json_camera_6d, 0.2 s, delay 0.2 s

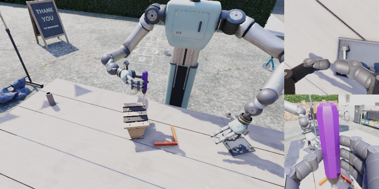R 8 -61 896, 79 40 -47, -62 46 -64, 21, tips 0 -21 144, 23 18 146, 0 18 146, -23 18 146. L 477 258 930, -27 81 51, 94 10 34, 4, tips 0 12 129, 23 -102 129, 0 -10 130, -23 -102 129. Base. Camera 807, 3 -79 -61
{"right": {"position": [0.008, -0.061, 0.896], "rotation": [0.042, -0.794, -0.607, -0.617, 0.457, -0.641], "gripper": 0.021, "thumb": [0.000, -0.021, 0.144], "index": [0.023, 0.018, 0.146], "middle": [0.000, 0.018, 0.146], "ring": [-0.023, 0.018, 0.146]}, "left": {"position": [0.477, 0.258, 0.930], "rotation": [-0.227, -0.572, 0.788, 0.935, 0.098, 0.340], "gripper": 0.004, "thumb": [0.000, 0.012, 0.129], "index": [0.023, -0.102, 0.129], "middle": [0.000, -0.010, 0.130], "ring": [-0.023, -0.102, 0.129]}, "base": [0.000, 0.000, 0.000]}

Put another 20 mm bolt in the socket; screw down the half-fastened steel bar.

{"right": {"position": [-0.011, -0.059, 0.907], "rotation": [0.032, -0.799, -0.600, -0.624, 0.453, -0.637], "gripper": 0.006, "thumb": [0.000, 0.010, 0.129], "index": [0.023, 0.000, 0.139], "middle": [0.000, 0.000, 0.140], "ring": [-0.023, 0.000, 0.139]}, "left": {"position": [0.491, 0.276, 0.940], "rotation": [-0.338, -0.588, 0.735, 0.927, -0.071, 0.369], "gripper": 0.004, "thumb": [0.000, 0.012, 0.129], "index": [0.023, -0.103, 0.129], "middle": [0.000, -0.010, 0.130], "ring": [-0.023, -0.102, 0.129]}, "base": [0.000, 0.000, 0.000]}
